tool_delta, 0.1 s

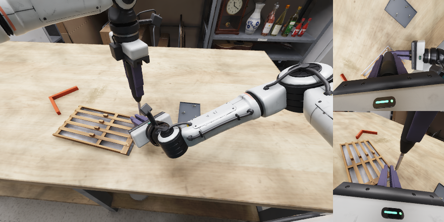R -120 445 361, -53 50 68, 79 0 61, 9. L -101 318 386, -1 100 0, 61 0 -79, 36. Base. Camera 499, 0 74 67, 100 0 0

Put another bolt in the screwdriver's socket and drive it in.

R495497510500495500502 L500499508500500500490 B500500500
